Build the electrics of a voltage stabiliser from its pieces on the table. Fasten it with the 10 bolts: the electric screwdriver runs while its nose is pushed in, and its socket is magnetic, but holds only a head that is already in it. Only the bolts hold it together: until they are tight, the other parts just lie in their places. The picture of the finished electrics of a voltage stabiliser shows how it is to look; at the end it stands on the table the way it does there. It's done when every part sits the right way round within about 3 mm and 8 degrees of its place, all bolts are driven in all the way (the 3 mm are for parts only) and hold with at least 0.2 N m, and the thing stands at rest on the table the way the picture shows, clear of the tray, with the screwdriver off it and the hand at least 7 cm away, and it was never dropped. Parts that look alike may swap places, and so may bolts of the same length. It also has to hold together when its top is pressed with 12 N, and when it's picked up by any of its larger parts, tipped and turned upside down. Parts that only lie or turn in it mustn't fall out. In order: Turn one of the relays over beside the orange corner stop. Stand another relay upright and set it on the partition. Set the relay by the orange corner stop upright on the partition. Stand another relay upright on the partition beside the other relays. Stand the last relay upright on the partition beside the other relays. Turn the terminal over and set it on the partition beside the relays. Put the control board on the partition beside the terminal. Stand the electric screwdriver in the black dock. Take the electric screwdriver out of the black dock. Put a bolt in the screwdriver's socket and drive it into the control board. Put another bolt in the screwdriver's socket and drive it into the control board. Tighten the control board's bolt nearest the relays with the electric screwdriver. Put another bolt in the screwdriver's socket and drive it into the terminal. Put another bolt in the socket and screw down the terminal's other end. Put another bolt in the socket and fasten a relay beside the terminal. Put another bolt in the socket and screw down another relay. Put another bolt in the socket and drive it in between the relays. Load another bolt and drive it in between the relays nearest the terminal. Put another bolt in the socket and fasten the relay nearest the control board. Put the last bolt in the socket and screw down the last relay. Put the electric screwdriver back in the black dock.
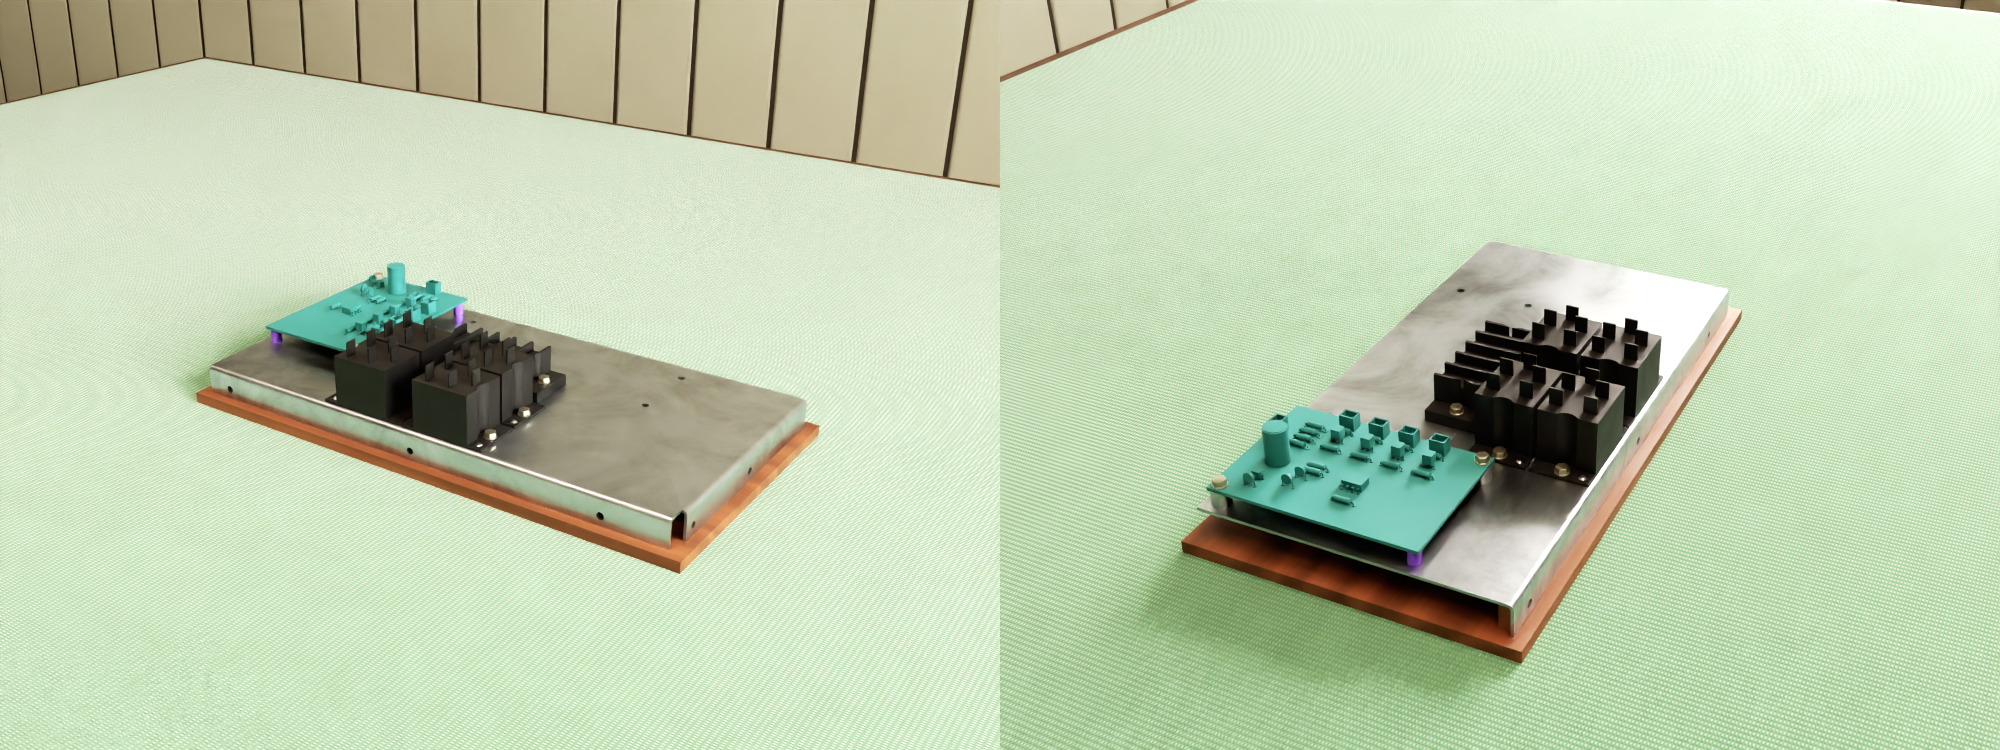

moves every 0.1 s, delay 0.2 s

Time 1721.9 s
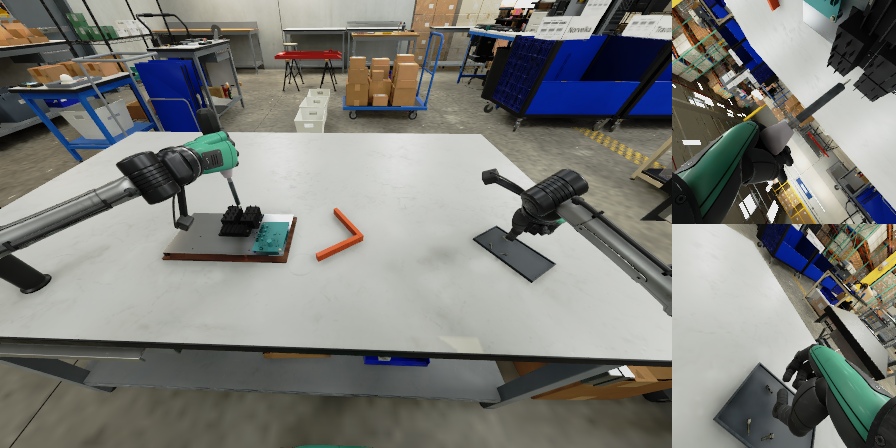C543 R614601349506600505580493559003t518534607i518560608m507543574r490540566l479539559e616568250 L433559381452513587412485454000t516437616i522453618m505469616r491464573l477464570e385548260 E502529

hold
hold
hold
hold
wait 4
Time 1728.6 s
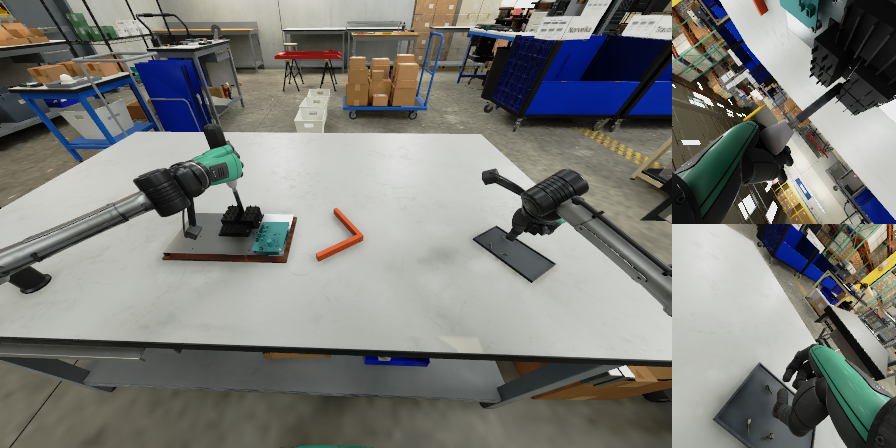C543 R614601349506600505580493559003t518534607i518560608m507543574r490540566l479539559e616568250 L432567382452513587412485454000t516437616i522453618m505469616r491464573l477464570e386551261 E502529

hold
L500499499
L500500499
hold
L500500499
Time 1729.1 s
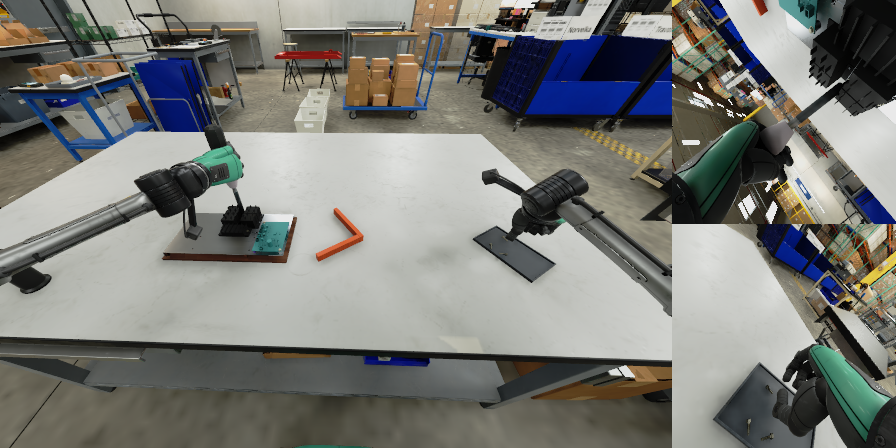C543 R614601349506600505580493559003t518534607i518560608m507543574r490540566l479539559e616568250 L432567382452513587412485454000t516437616i522453618m505469616r491464573l477464570e386552261 E502529

L500501499
L500502499
L500499499
hold
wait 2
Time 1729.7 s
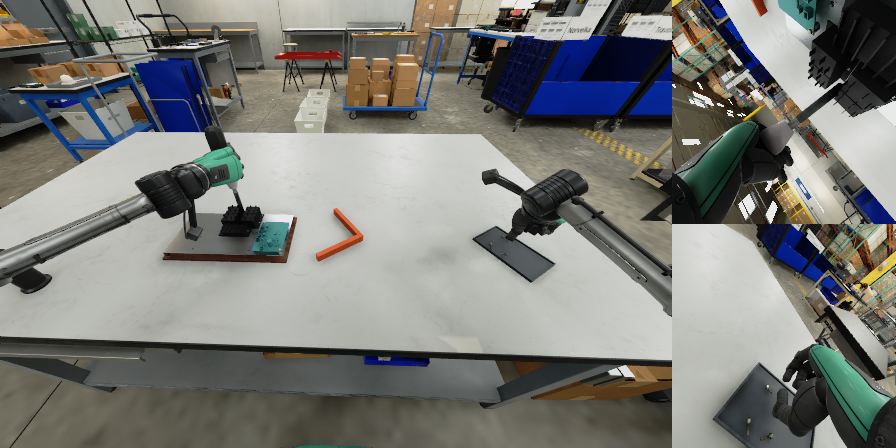C543 R614601349506600505580493559003t518534607i518560608m507543574r490540566l479539559e616568250 L432568382452514587412485454000t516437616i522453618m505469616r491464573l477464570e386552261 E502529

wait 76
L499499499
hold
L499499498
hold
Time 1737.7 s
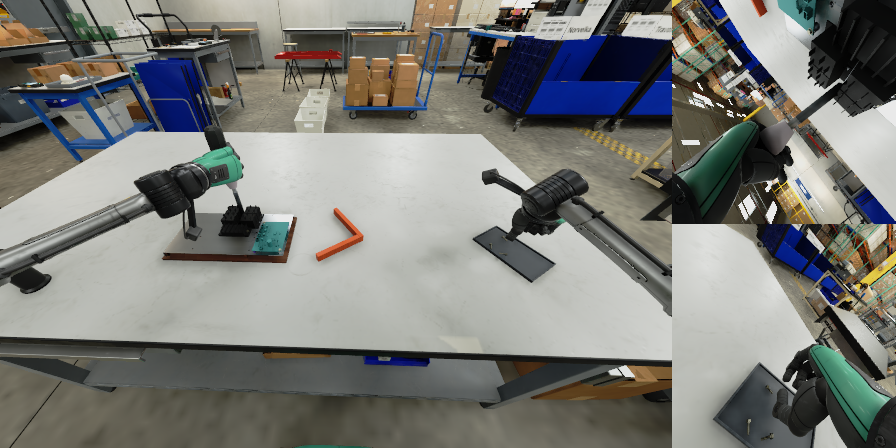C543 R614601349506600505580493559003t518534607i518560608m507543574r490540566l479539559e616568250 L432568382452513587412485454000t516437616i522453618m505469616r491464573l477464570e386552261 E502529

L500499498
L501500499
hold
L501500500
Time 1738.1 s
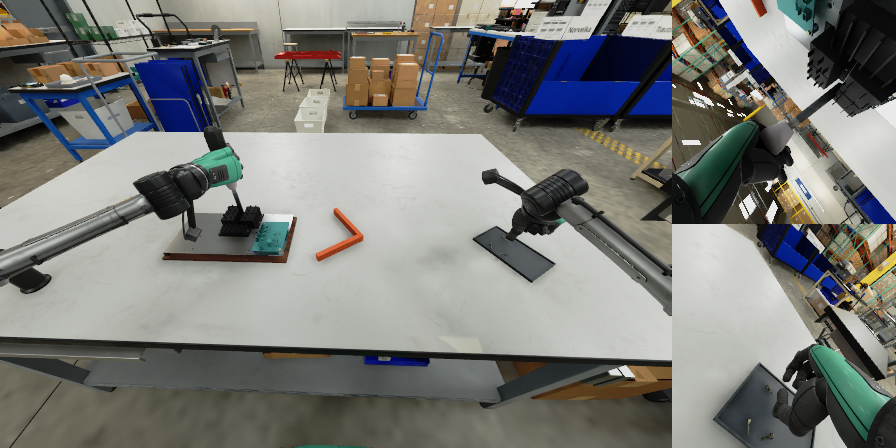C543 R614601349506600505580493559003t518534607i518560608m507543574r490540566l479539559e616568250 L432568382452513587412485454000t516437616i522453618m505469616r491464573l477464570e386552260 E502529

L500500501
hold
L499500500
hold
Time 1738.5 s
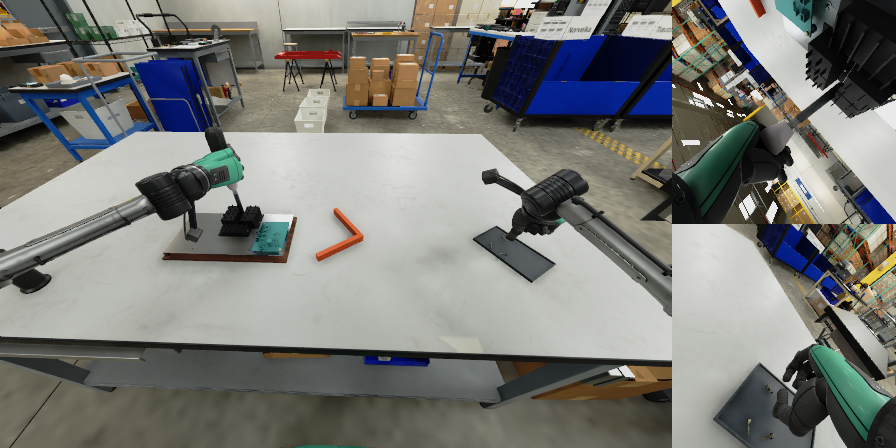C543 R614601349506600505580493559003t518534607i518560608m507543574r490540566l479539559e616568250 L432569382452513587412485454000t516437616i522453618m505469616r491464573l477464570e386552261 E502529

L499500499
L499500499
L499500498
hold
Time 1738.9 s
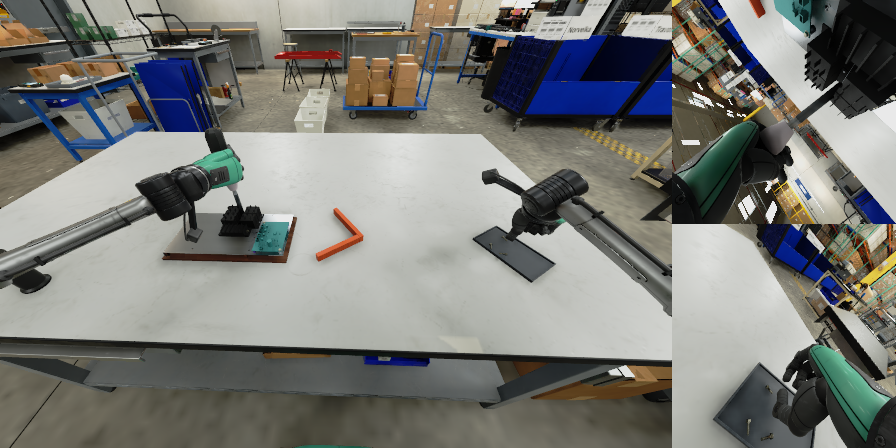C543 R614601349506600505580493559003t518534607i518560608m507543574r490540566l479539559e616568250 L432569382452513587412485454000t516437616i522453618m505469616r491464573l477464570e386552261 E502529

L500500499
L501500500
hold
L500500500
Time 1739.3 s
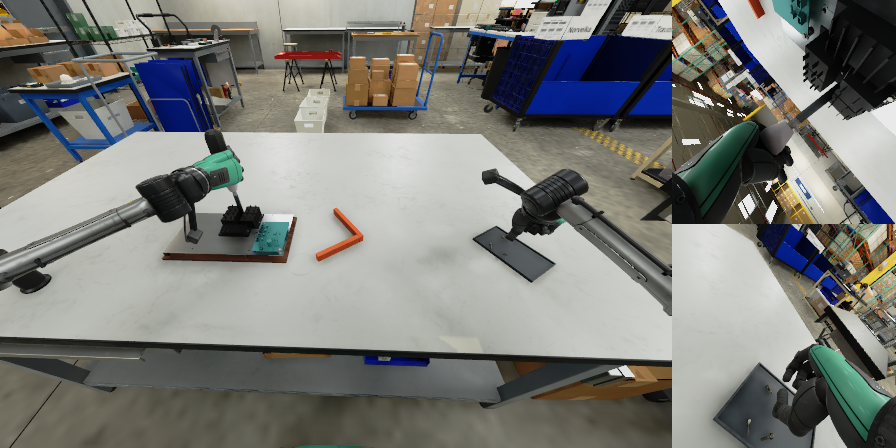C543 R614601349506600505580493559003t518534607i518560608m507543574r490540566l479539559e616568250 L432570382452513587412485454000t516437616i522453618m505469616r491464573l477464570e386552260 E502529

hold
hold
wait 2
Le506523496
hold
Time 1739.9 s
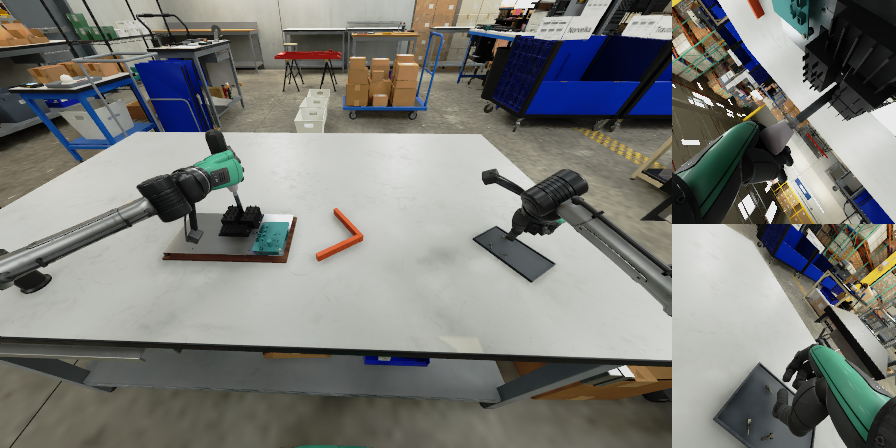C543 R614601349506600505580493559003t518534607i518560608m507543574r490540566l479539559e616568250 L432570382452514587412485454000t516437616i522453618m505469616r491464573l477464570e386553261 E502529

L499500499
hold
L500500499
L500503499
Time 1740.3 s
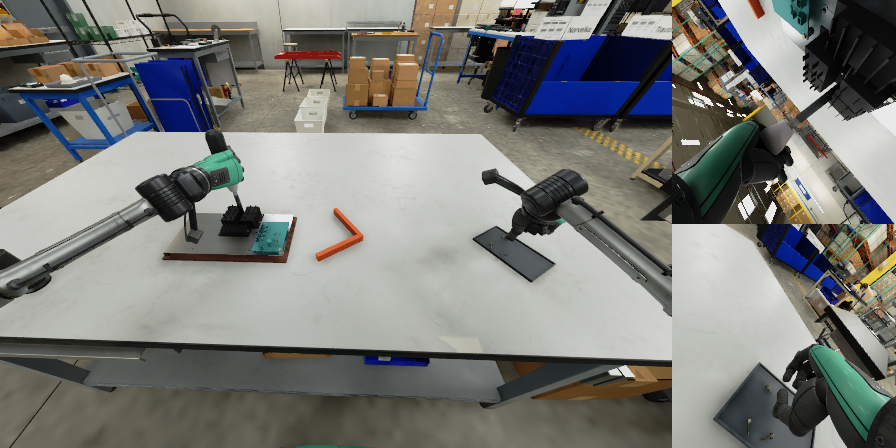C543 R614601349506600505580493559003t518534607i518560608m507543574r490540566l479539559e616568250 L432570382452514587412485454000t516437616i522453618m505469616r491464573l477464570e388558259 E502529

L500505499
L500505500
L500505500
L500506500
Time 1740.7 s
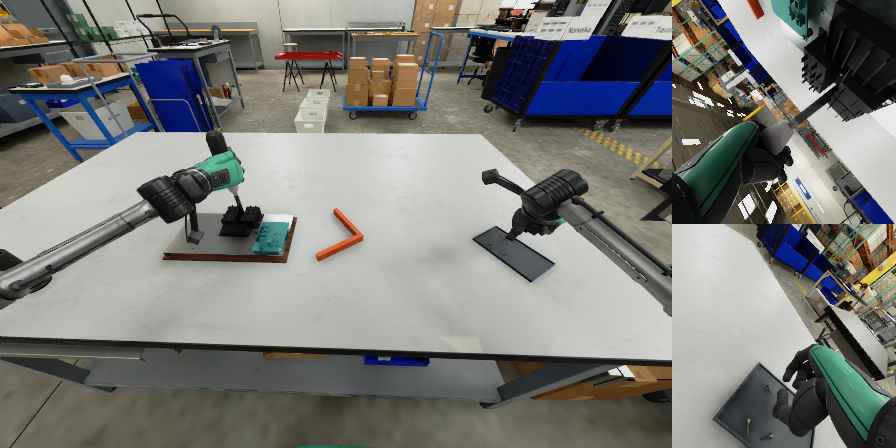C543 R614601349506600505580493559003t518534607i518560608m507543574r490540566l479539559e616568250 L432570382452513587412485454000t516437616i522453618m505469616r491464573l477464570e388559260 E502529

hold
L500506500
hold
hold
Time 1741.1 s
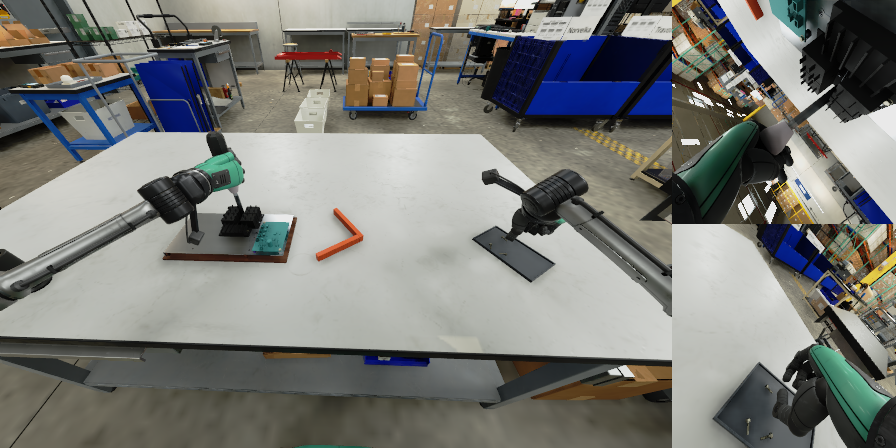C543 R614601349506600505580493559003t518534607i518560608m507543574r490540566l479539559e616568250 L432571382452514587412485454000t516437616i522453618m505469616r491464573l477464570e388559260 E502529

hold
hold
hold
L500505499
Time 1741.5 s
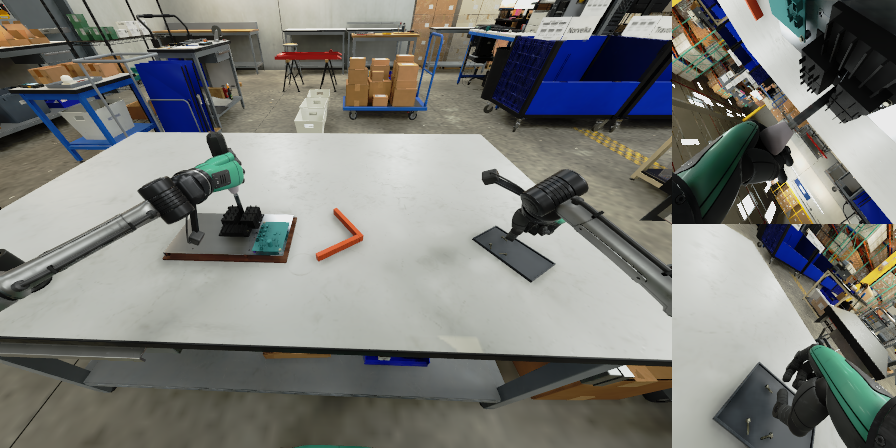C543 R614601349506600505580493559003t518534607i518560608m507543574r490540566l479539559e616568250 L432571382452514587412485454000t516437616i522453618m505469616r491464573l477464570e388559260 E502529

hold
hold
L500505500
hold
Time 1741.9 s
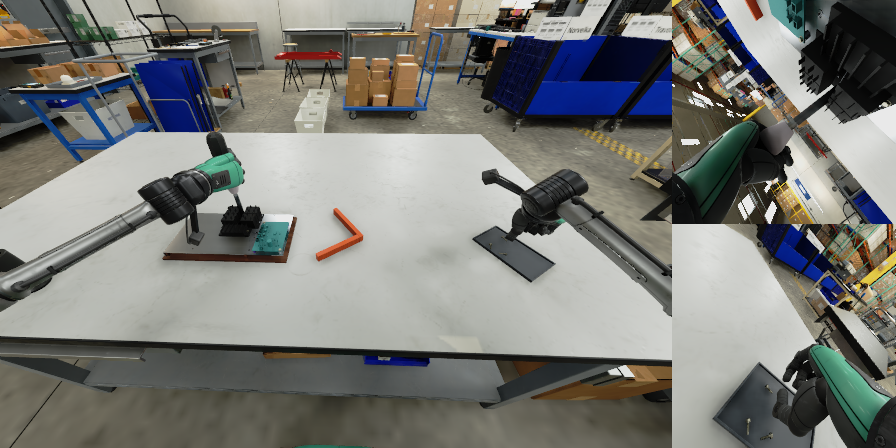C543 R614601349506600505580493559003t518534607i518560608m507543574r490540566l479539559e616568250 L432571382452514587412485454000t516437616i522453618m505469616r491464573l477464570e388559260 E502529

hold
hold
L500505500
hold
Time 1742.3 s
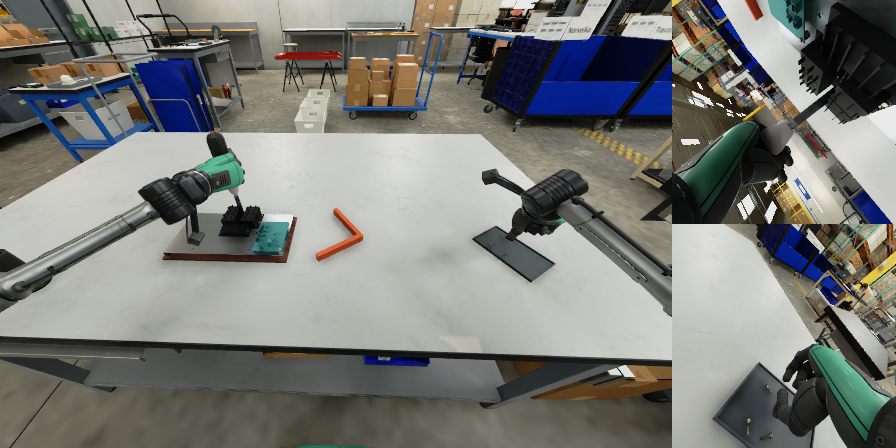C543 R614601349506600505580493559003t518534607i518560608m507543574r490540566l479539559e616568250 L432571382452514587412485454000t516437616i522453618m505469616r491464573l477464570e388559260 E502529

hold
L500505500
hold
hold
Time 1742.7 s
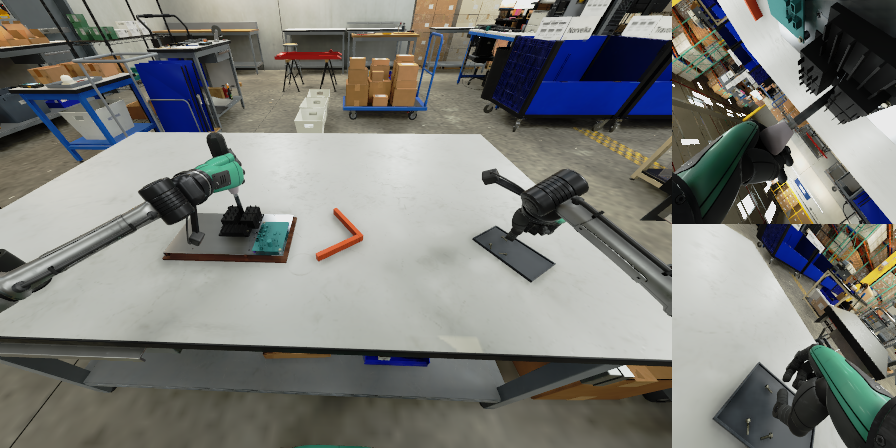C543 R614601349506600505580493559003t518534607i518560608m507543574r490540566l479539559e616568250 L432571382452514587412485454000t516437616i522453618m505469616r491464573l477464570e388559260 E502529

L500505499
hold
L500505500
hold
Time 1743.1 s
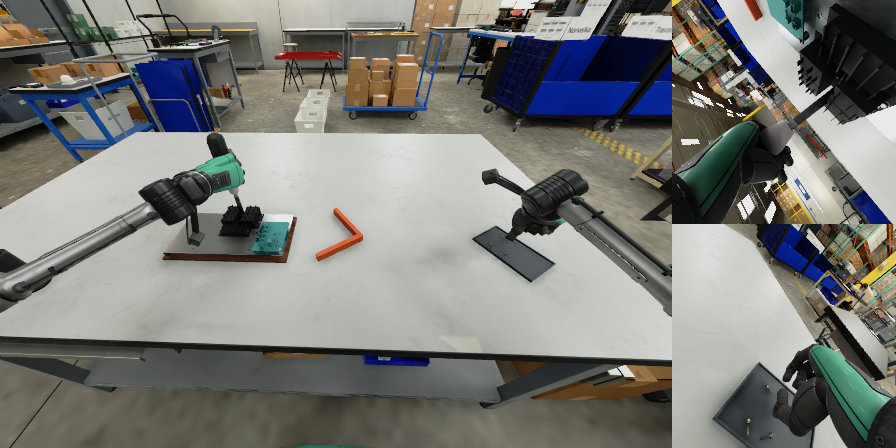C543 R614601349506600505580493559003t518534607i518560608m507543574r490540566l479539559e616568250 L432572382452514587412485454000t516437616i522453618m505469616r491464573l477464570e388559260 E502529

L500505500
hold
hold
L500505500
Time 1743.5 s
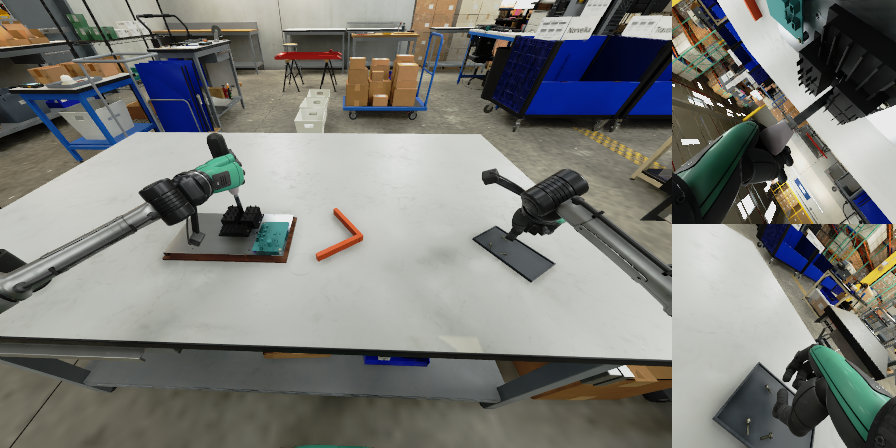C543 R614601349506600505580493559003t518534607i518560608m507543574r490540566l479539559e616568250 L432572382452514587412485454000t516437616i522453618m505469616r491464573l477464570e388559260 E502529

hold
hold
L500505500
hold
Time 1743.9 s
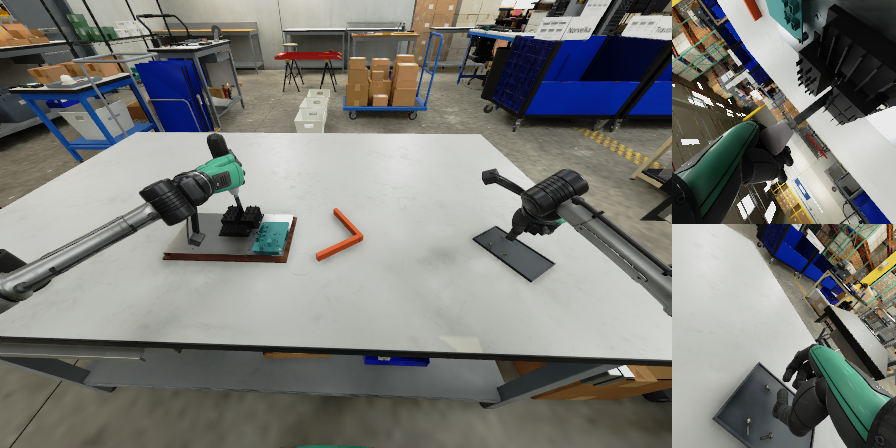C543 R614601349506600505580493559003t518534607i518560608m507543574r490540566l479539559e616568250 L432572382452514587412485454000t516437616i522453618m505469616r491464573l477464570e388559260 E502529

hold
L500505499
hold
hold
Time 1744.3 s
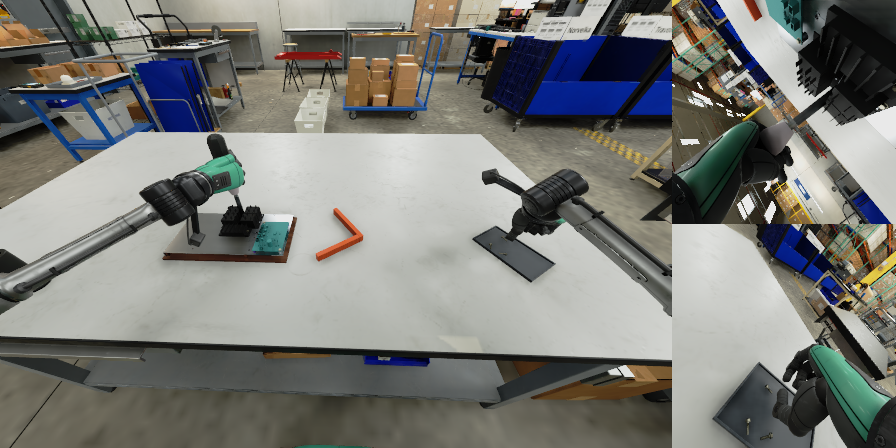C543 R614601349506600505580493559003t518534607i518560608m507543574r490540566l479539559e616568250 L432572382452514587412485454000t516437616i522453618m505469616r491464573l477464570e388560260 E502529

L500505500
hold
hold
hold
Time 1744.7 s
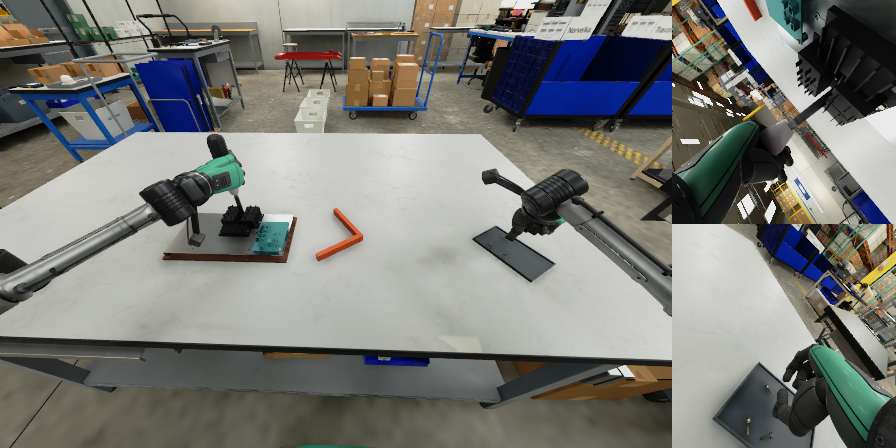C543 R614601349506600505580493559003t518534607i518560608m507543574r490540566l479539559e616568250 L432572382452514587412485454000t516437616i522453618m505469616r491464573l477464570e388560260 E502529

hold
hold
hold
Le511528494
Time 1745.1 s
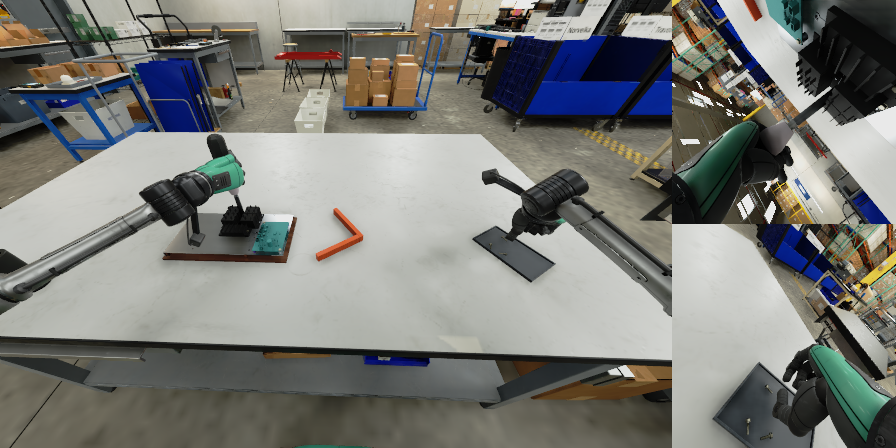C543 R614601349506600505580493559003t518534607i518560608m507543574r490540566l479539559e616568250 L432572382452514587412485454000t516437616i522453618m505469616r491464573l477464570e388560260 E502529

hold
hold
hold
hold
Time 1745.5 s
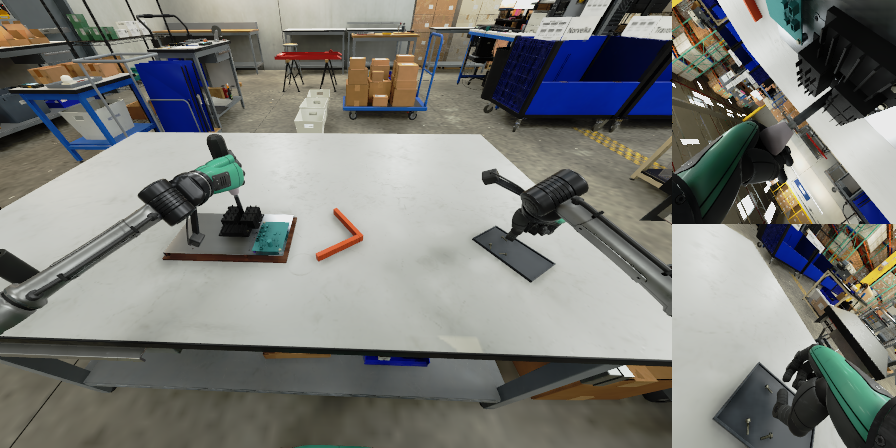C543 R614601349506600505580493559003t518534607i518560608m507543574r490540566l479539559e616568250 L432572382453514587412485454000t516437616i522453618m505469616r491464573l477464570e391566258 E502529

hold
hold
hold
hold
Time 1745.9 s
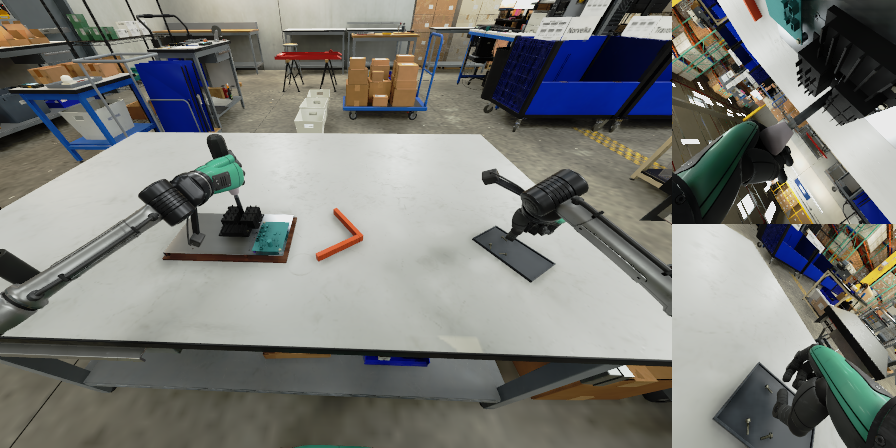C543 R614601349506600505580493559003t518534607i518560608m507543574r490540566l479539559e616568250 L432572382452514587412485454000t516437616i522453618m505469616r491464573l477464570e391566258 E502529

hold
hold
hold
hold
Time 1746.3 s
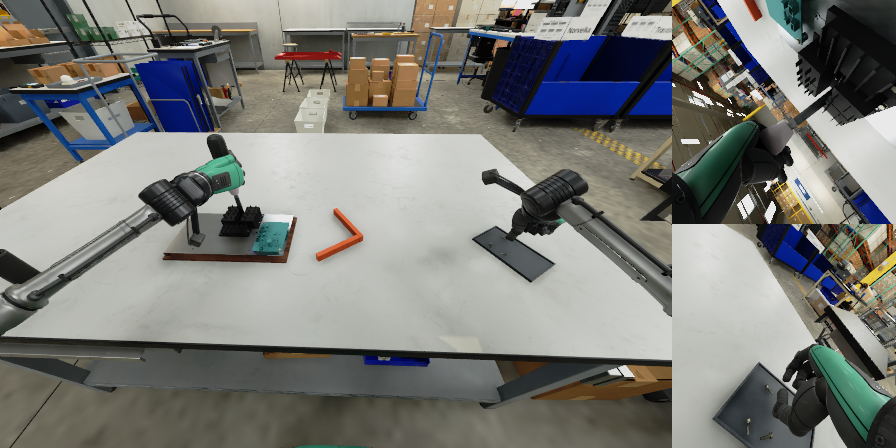C543 R614601349506600505580493559003t518534607i518560608m507543574r490540566l479539559e616568250 L432572382452514587412485454000t516437616i522453618m505469616r491464573l477464570e391566258 E502529

hold
hold
hold
hold
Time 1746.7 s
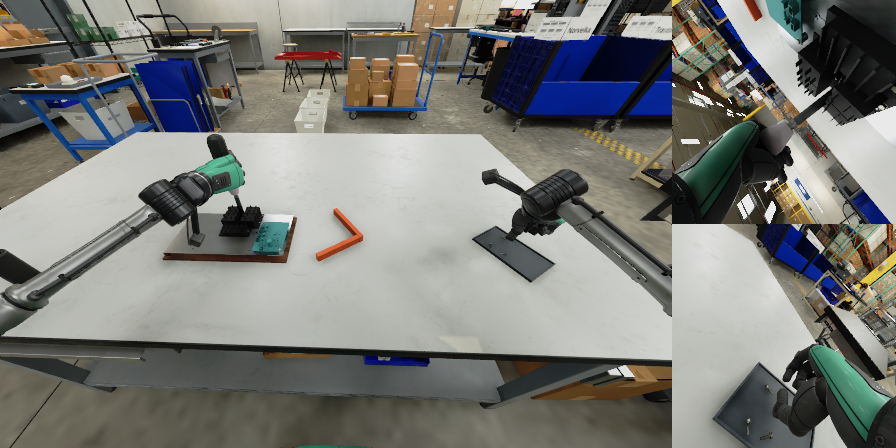C543 R614601349506600505580493559003t518534607i518560608m507543574r490540566l479539559e616568250 L432572382452514587412485454000t516437616i522453618m505469616r491464573l477464570e391566258 E502529

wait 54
R498504501500498500500 L500503500
R497509502500496500500 L500501500
R496513502500496500500 L500498500
R497513502500497500500 L500495499
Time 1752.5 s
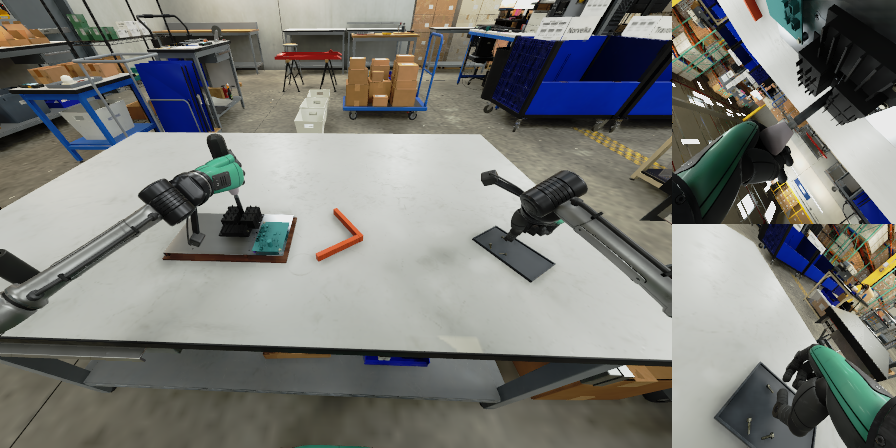C543 R614602349506600505580492560003t518534607i518560608m507543574r490540566l479539559e616568250 L432572382452514587412485454000t516437616i522453618m505469616r491464573l477464570e391566258 E502529

R498510501500498500500 L500487499
R499507500 L500476500
R499504499 L499467499
L498468498
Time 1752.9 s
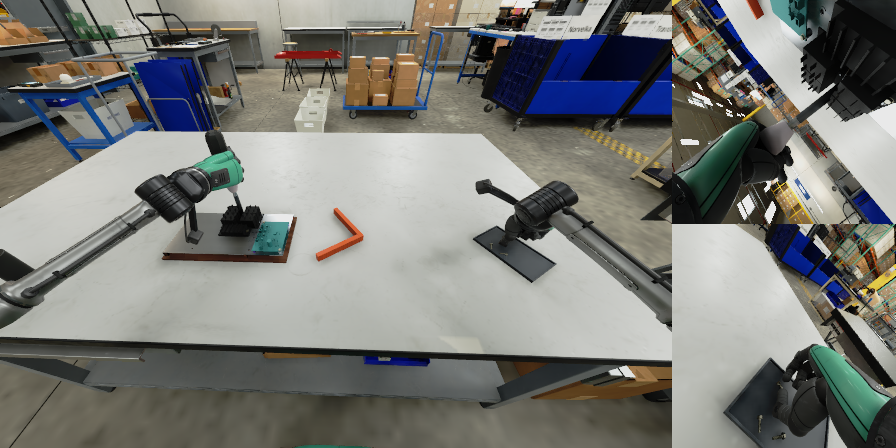C543 R612607349506600505577493564003t518534607i518560608m507543574r490540566l479539559e615570248 L432569382452514587412485454000t516437616i522453618m505469616r491464573l477464570e391565258 E502529

R500500500 L499467500499500499500
L500463501499499498500
L505458499499498497500
L512454496499497496500
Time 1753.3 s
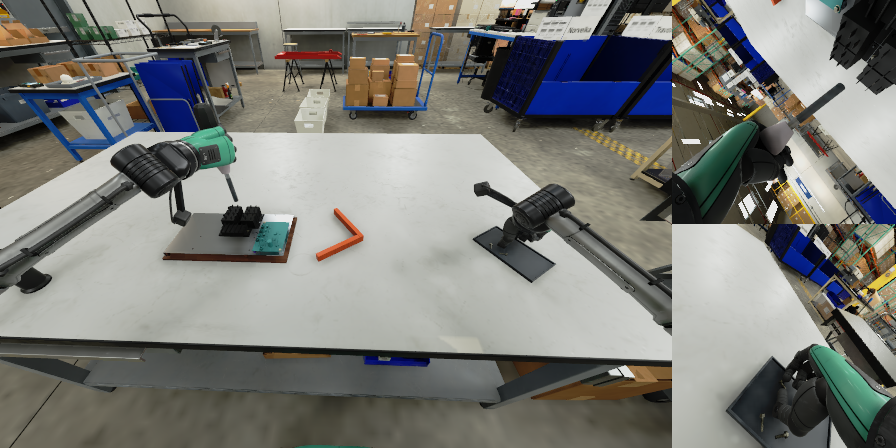C543 R612608349506600505577493564003t518534607i518560608m507543574r490540566l479539559e615570249 L432555382452514587412485454000t516437616i522453618m505469616r491464573l477464570e389560260 E502529

L526461490499496495500
L541476485499495494500
L550490482499495494500
L552496482500494494500
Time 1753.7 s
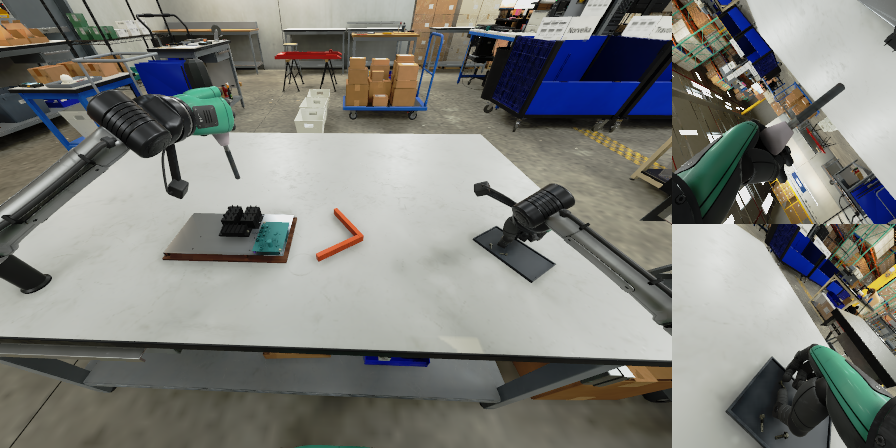C543 R612608350506600505577492564003t518534607i518560608m507543574r490540566l479539559e615570249 L439539379449517584414490450000t516437616i522453618m505469616r491464573l477464570e392556267 E502529

L553498481500494494500
L553498481500494493500e535509525
L554498480501494493500
L554499481501494494500
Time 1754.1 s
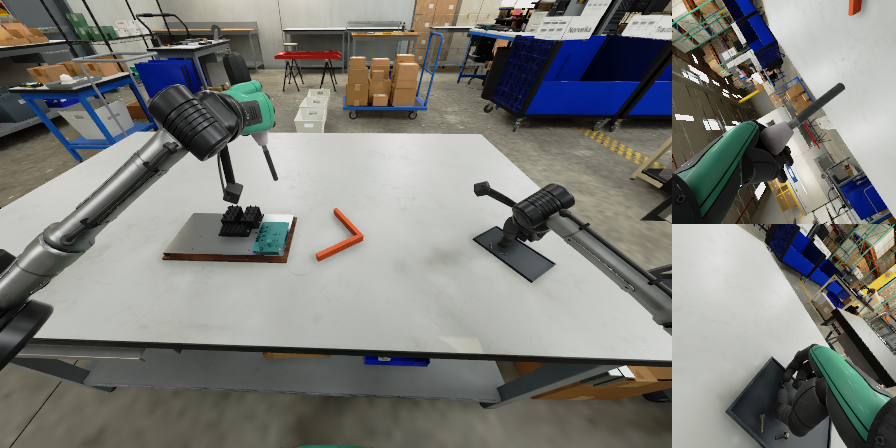C543 R612608349506600505577493564003t518534607i518560608m507543574r490540566l479539559e615570249 L460538371444522580418497443000t516437616i522453618m505469616r491464573l477464570e404561276 E502529

L554498480501494494500
L553497480501494494500
L552497480501495494500
L552498480501495494500
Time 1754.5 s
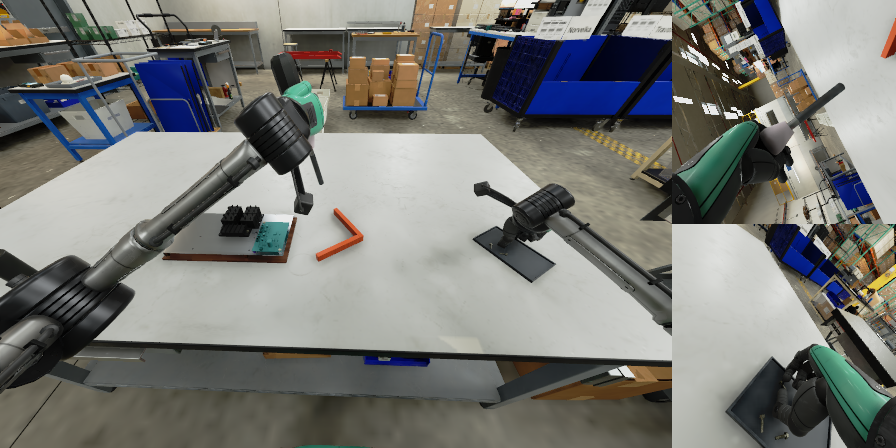C543 R612608349506600505577493564003t518534607i518560608m507543574r490540566l479539559e615570249 L482538363439525575423505436000t516437616i522453618m505469616r491464573l477464570e421564286 E502529

L550499481501495495500
L548498482501496495500e544493507
L543499483501497496500
L537499485501497497500
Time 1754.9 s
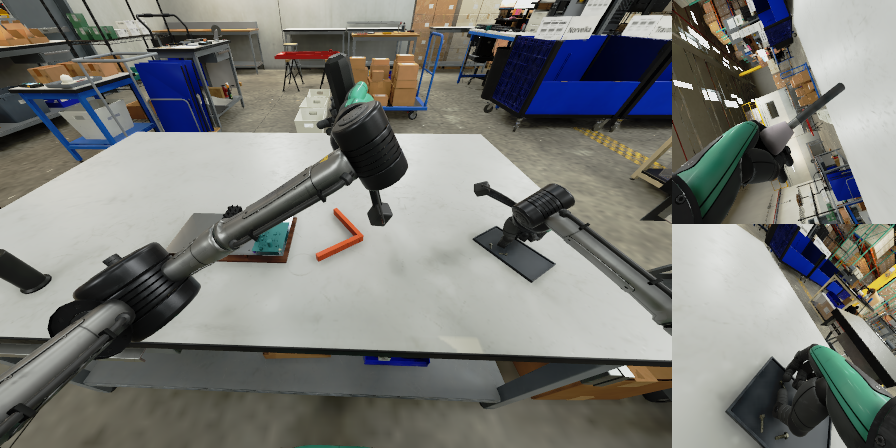C543 R612608350506600505577493564003t518534607i518560608m507543574r490540566l479539559e615570249 L503537355436528571429512431000t516437616i522453618m505469616r491464573l477464570e442564291 E502529

L530500488501498497500
L524499490501499497500e521492501
L515499493500499498500
Rt500499500
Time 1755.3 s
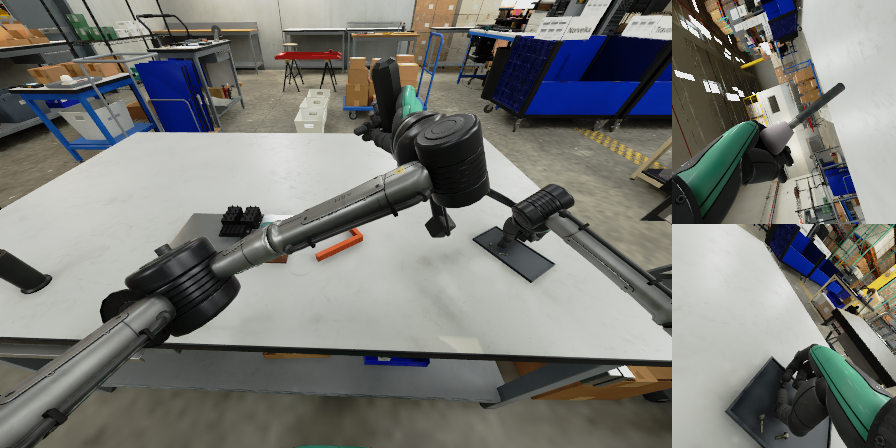C543 R612608350506600505577493564003t518534607i518560608m507543574r490540566l479539559e615570249 L518538350434529570432517429000t516437616i522453618m505469616r491464573l477464570e456562292 E502529

hold
hold
hold
hold
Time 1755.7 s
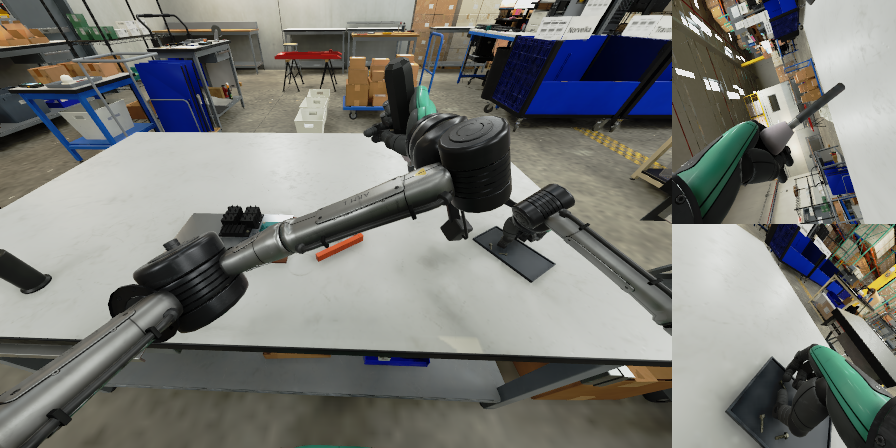C543 R612608350506600505577493564004t518533606i518560608m507543574r490540566l479539559e615570249 L521538348434529569433517428000t516437616i522453618m505469616r491464573l477464570e460560292 E502529

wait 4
R500500499
R500501499
R500502500
Rt500505500i501495500
hold
Ri500495500
Ri500495499
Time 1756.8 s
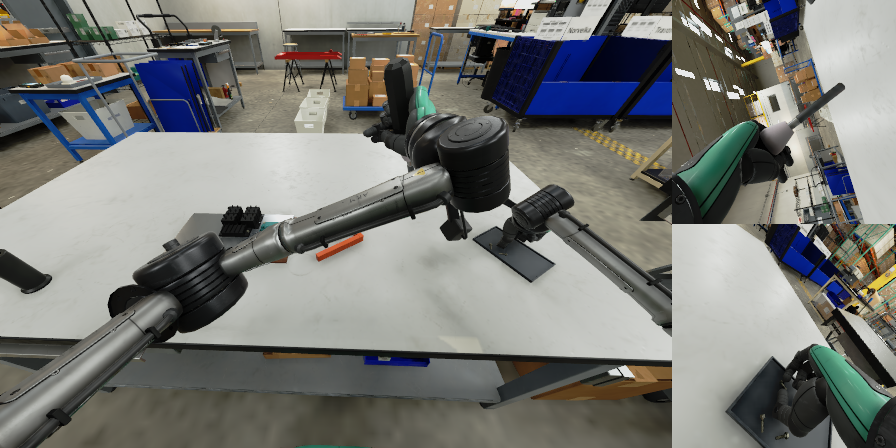C543 R612608350506600505577493564003t517534606i518559608m507543574r490540566l479539559e615570249 L521538348434530569432517428000t516437616i522453618m505469616r491464573l477464570e460560292 E502529

Ri500495499
Rt500501500
Rt500503500i500498500
R500501499t500500499e494510498
